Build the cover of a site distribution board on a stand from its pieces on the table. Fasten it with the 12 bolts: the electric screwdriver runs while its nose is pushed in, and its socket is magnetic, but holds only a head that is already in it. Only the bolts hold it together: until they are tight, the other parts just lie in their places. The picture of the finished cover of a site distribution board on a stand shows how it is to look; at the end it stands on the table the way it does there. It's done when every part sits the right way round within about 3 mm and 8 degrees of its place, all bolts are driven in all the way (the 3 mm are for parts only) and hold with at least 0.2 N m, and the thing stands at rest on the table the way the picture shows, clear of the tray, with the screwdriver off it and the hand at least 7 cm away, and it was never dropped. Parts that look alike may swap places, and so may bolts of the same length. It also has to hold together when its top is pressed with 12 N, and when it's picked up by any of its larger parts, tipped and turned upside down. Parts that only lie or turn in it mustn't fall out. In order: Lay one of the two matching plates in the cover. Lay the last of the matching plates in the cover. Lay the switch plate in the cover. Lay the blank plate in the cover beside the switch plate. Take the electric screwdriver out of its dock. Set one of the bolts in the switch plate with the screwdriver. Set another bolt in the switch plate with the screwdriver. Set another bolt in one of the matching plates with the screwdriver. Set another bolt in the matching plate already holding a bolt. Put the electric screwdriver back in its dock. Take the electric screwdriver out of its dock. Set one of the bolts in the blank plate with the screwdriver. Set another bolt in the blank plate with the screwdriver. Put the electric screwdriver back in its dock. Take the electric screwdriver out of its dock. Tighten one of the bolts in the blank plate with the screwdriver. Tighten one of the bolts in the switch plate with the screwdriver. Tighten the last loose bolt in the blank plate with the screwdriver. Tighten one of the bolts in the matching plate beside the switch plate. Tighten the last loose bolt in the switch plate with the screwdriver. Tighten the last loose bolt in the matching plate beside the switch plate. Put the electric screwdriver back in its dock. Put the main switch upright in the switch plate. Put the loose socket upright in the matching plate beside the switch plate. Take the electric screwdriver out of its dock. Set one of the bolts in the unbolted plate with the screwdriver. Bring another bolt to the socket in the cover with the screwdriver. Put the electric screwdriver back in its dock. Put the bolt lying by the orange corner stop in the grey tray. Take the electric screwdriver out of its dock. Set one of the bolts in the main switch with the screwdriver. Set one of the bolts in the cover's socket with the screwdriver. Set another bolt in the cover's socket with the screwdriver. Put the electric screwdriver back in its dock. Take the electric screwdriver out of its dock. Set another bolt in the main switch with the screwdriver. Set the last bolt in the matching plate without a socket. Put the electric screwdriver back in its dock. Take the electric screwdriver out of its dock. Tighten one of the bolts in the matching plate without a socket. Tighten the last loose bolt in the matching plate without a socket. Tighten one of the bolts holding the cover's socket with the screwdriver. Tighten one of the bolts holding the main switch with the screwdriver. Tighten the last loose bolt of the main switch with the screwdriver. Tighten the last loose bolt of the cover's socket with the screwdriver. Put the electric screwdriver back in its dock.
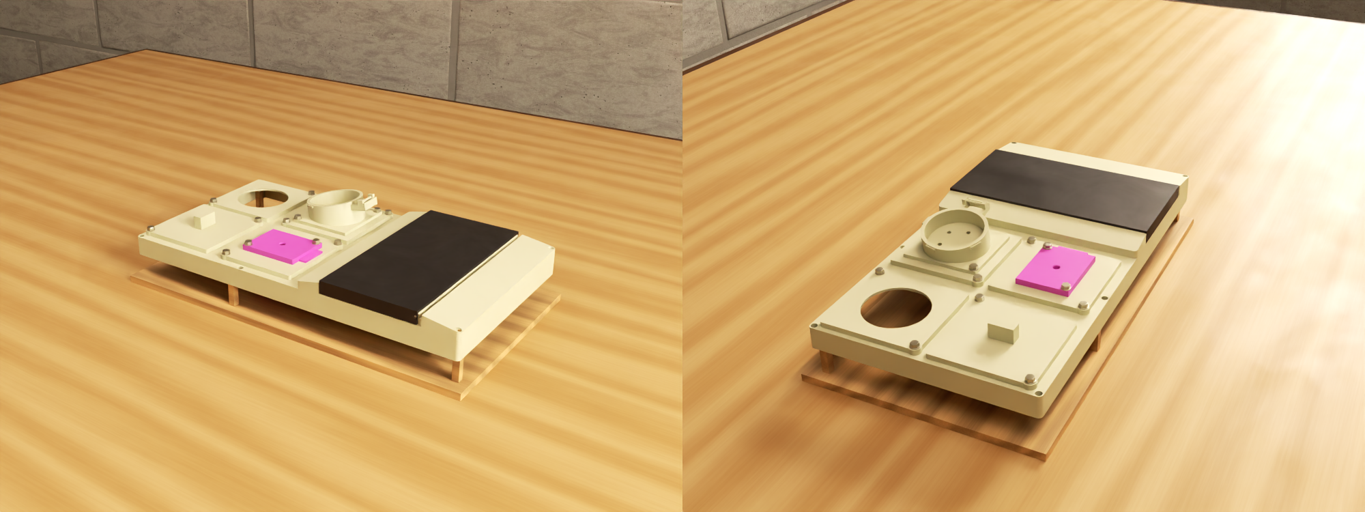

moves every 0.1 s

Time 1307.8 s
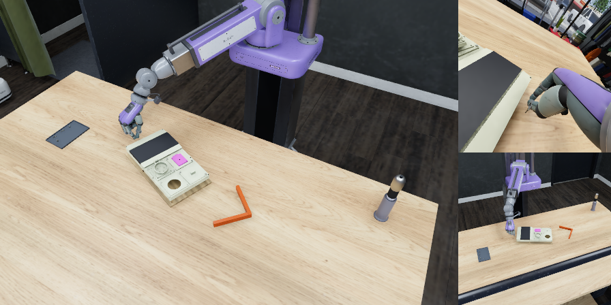C545 R409742513510599490423501437000t516543621i517554620m506533576r492529569l483531561e444686551

R501505501
R501505500
R500505500
R500505500
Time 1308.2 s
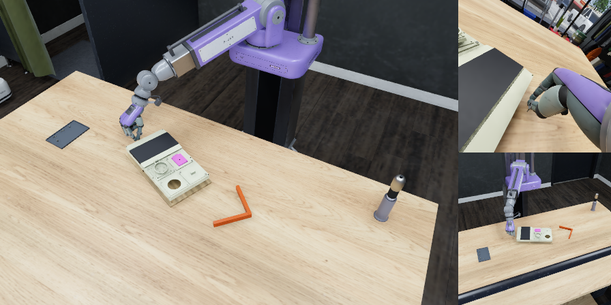C545 R410745513510599490423502437000t516543621i517554620m506533576r492529569l483531561e444688551

R500505501
R500505500
R500505500
R500505500
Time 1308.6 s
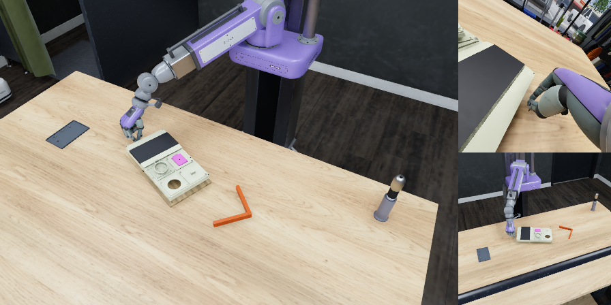C545 R409747513510599490423501437000t516543621i517554620m506533576r492529569l483531561e444690551

R500505501
R500505501
R500505500
R500504500
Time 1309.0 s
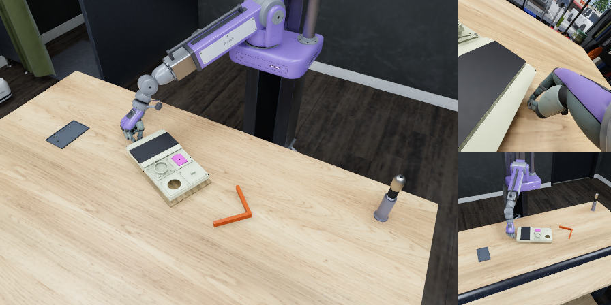C545 R409750513510599490422502437000t516543621i517554620m506533576r492529569l483531561e444692551

R500503500
hold
hold
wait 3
R501501500
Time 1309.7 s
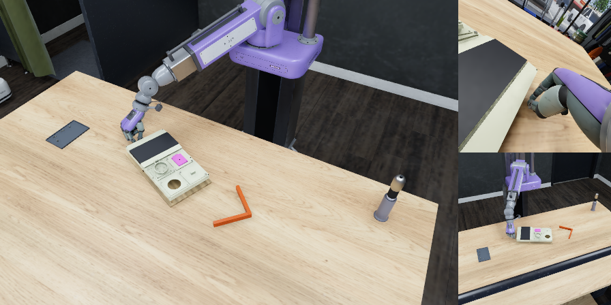C545 R409751513510599490422502437000t516543621i517554620m506533576r492529569l483531561e444693551

R501502500
R500502501
R500502501
R500502501
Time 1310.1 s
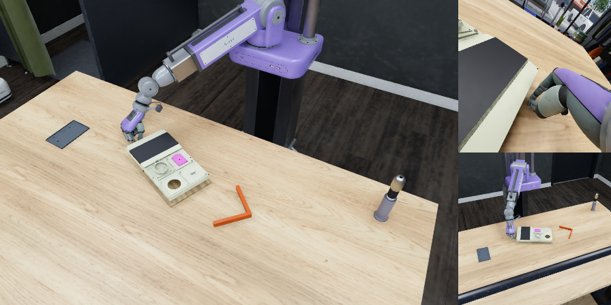C545 R409752513510599490422501437000t516543621i517554620m506533576r492529569l483531561e444694551

R500502501
R500499500
R500499500
hold
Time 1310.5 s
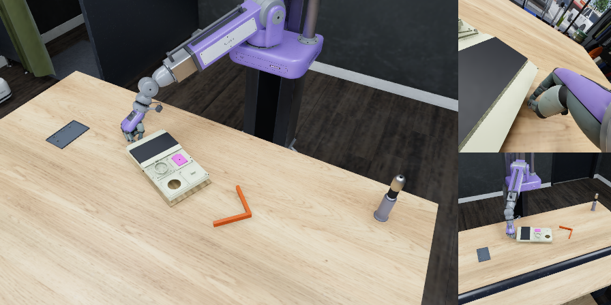C545 R409752513510599490423502437000t516543621i517554620m506533576r492529569l483531561e444694551

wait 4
R500499501
R499499502
R498499503
R497499505
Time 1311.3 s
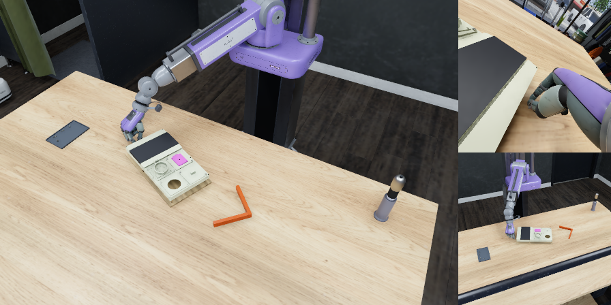C545 R409752514510599490423502437000t516543621i517554620m506533576r492529569l483531561e443694552

R495499507
R493500509
R492500510
R491499511
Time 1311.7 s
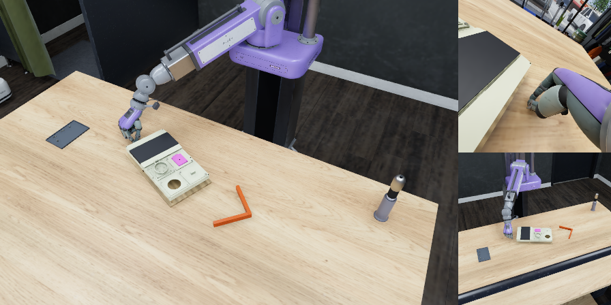C545 R406752518510599490423501437000t516543621i517554620m506533576r492529569l483531561e441694554

R490498512
R490499512
R489500512
R487500511
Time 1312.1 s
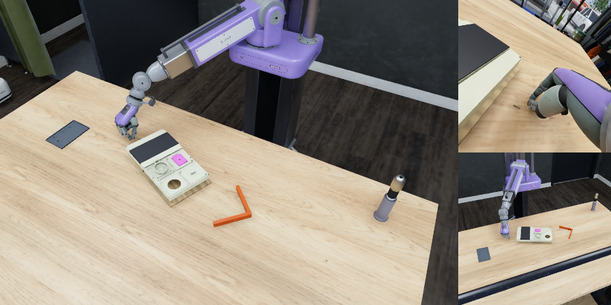C545 R401752523510599490423501437000t516543621i517554620m506533576r492529569l483531561e437694558

R485499510
R483498510
R483498509
R483499510
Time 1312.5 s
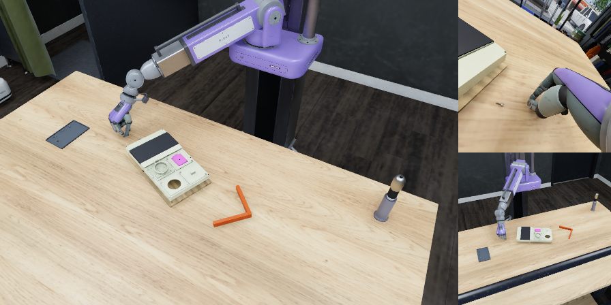C545 R394751527511599489423502437000t516543621i517554620m506533576r492529569l483531561e431694561

R484499510
R484499509
R483500510
R483499511
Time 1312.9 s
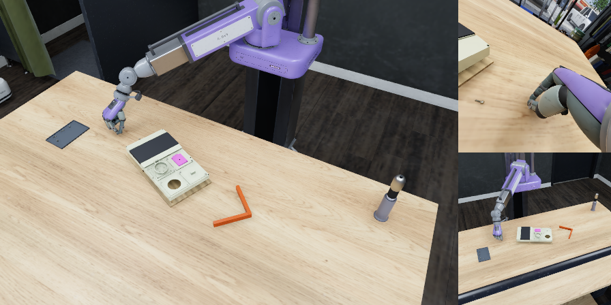C545 R386751531510599489423501437000t516543621i517554620m506533576r492529569l483531561e424694565

R484499510
R484499509
R487499507
R492499505
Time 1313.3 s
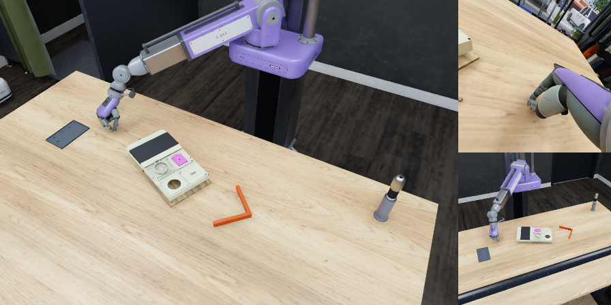C545 R380751534511599489423501437000t516543621i517554620m506533576r492529569l483531561e418694567

hold
R499499501
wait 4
R501499499
R502497499
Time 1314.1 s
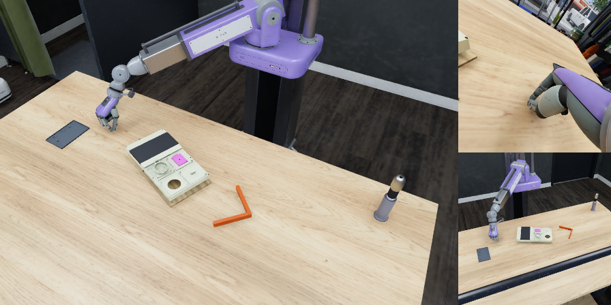C545 R380751534510599489423501437000t516543621i517554620m506533576r492529569l483531561e417694568

R504493498
R503487500501500501500t500501499i500498500
R500482503502500502500
R497479507504500504500t500501499i500498500m500500501r500500499l501500502
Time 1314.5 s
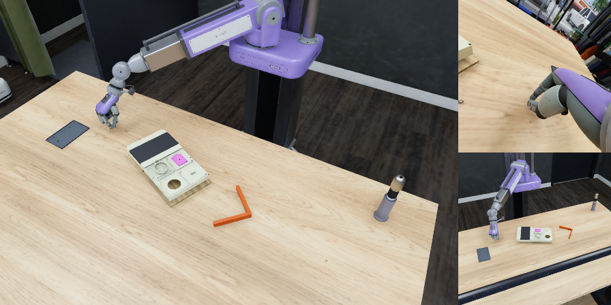C545 R380746535509599491423501437000t516542621i517554621m506533576r492529569l483531561e418690567

R493479512506500505500t500497500i500502501m500501503r500500503l500500504
R492482512506500505500t499496501i499504501m500500507r499501507l500500506
R494488509505500504500t500492501i499508502m500501507r499501507l499502508
R496492506503500503500t500492501i499508502m500501506r499502504
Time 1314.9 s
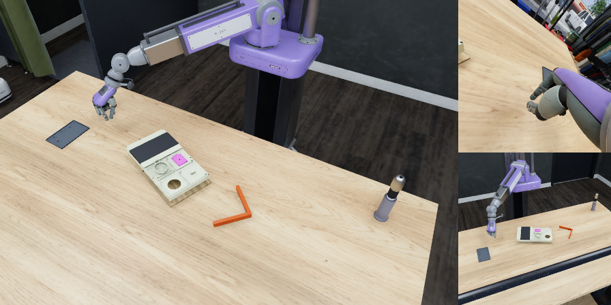C545 R377739539502600499423501437000t515537622i516559622m506534581r491530575l482531567e419684568

Ri499505501r500501503
Rm500502504
Rl500500501
Rl500500501
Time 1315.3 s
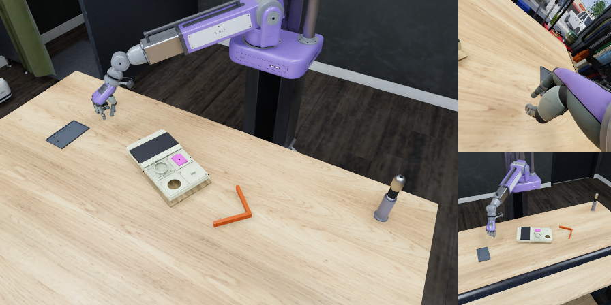C545 R377738540501600500423501437003t515532622i516563622m506536587r491531579l482532570e419683568

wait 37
Rt500496501i500505501
Rt499485503i499518501
Rt500473502i500530498
Rt500466499i500532496
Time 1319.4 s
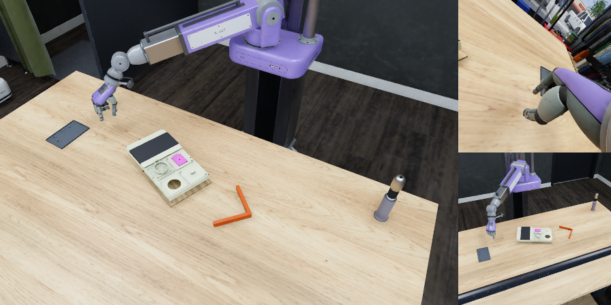C545 R377738540501600500423501437027t515517625i515581623m506536587r491531579l482532570e419683568

Ri501522496
Rt500484497
hold
hold
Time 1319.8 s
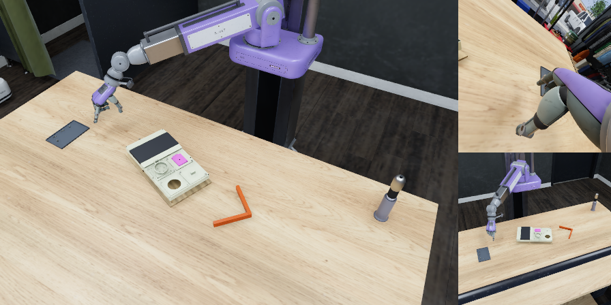C545 R377738540501600500423501437064t515491622i516603619m506536587r491531579l482532570e419683568

Rt500500499i500499500
R503500499t500503501i500498501m500500499r500500499
R506500498500499500500t500508502i500493502m500499498r500499497l501500499
R512500495500498500500t500517503i500485504m500498496r500499496l501499496
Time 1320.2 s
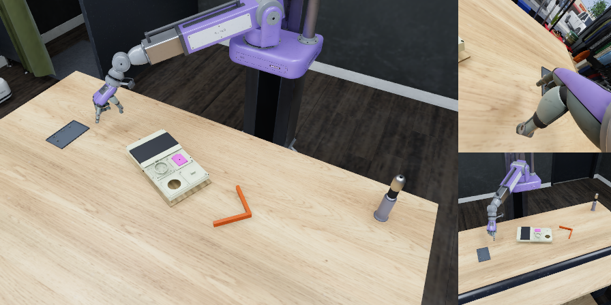C545 R378739539501600500423501436056t515496623i516598620m506536586r491531577l482532569e420683568

R518501492500497500500t501526501i501476503m500498496r500499496l502499496
R523502490500497500500t501529497i501473502m500498496r500499496l502499496
R527503488500496500500t501527494i501474499m500498496r500499496l502500496
R529503486500496500500t501516495m500499496r500499496l501499496
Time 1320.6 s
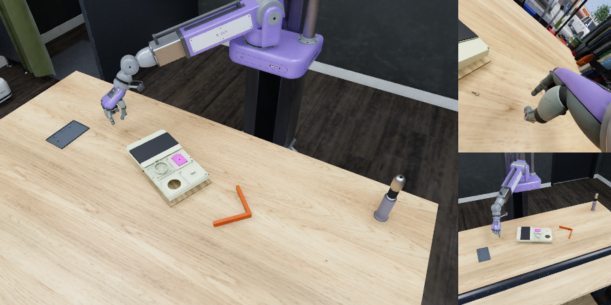C545 R389740535501600500426500432005t516530620i517565623m506533580r492530573l484531563e428684566

R530503484500496500500t501510496i501488497m500499496r500499496l501499496
R530503484500495499500t500501499i500498499m500499496r500499496l500499496
R530503485500495499500t500501500i500497499m500499496r500499496l500500497
R527503487499496500500t501498499i500502499m500499496r500499496l500500497
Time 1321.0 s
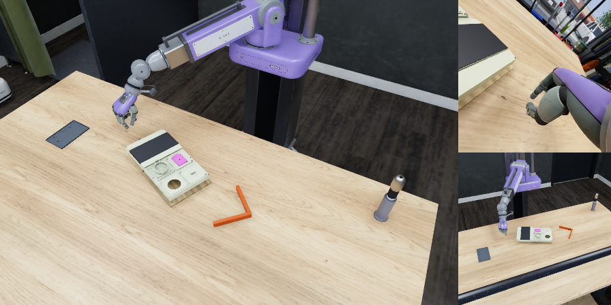C545 R401741528501600500431501428000t517534619i517559621m507532575r492528568l483530559e438685561

R524502489499497500500t503507484i502494488m500499496r500500496
R518501492500497499500t502510476i504492474m500500496r500500496l500501499
R512500494t501511479i504490475
R506500497500499500500t499491499i499509496m500502504r500501502l500501505
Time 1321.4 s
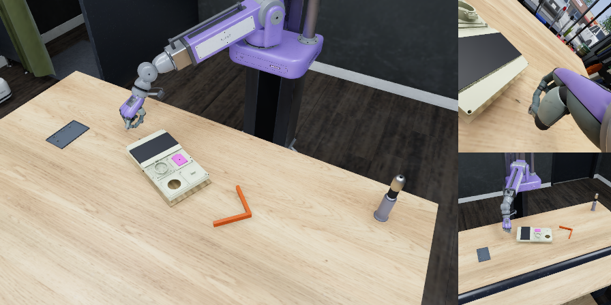C545 R408742524501600500433501425000t519542598i520553599m507532571r492528565l483531557e445685559

Rt499498506i499503503m500504513r499502511l499501513
Rt499496505i499505504l499501511
Rt499496502i499505502m500502506l500500504
Rt500493501i499507501m500501503r500501503l500501502
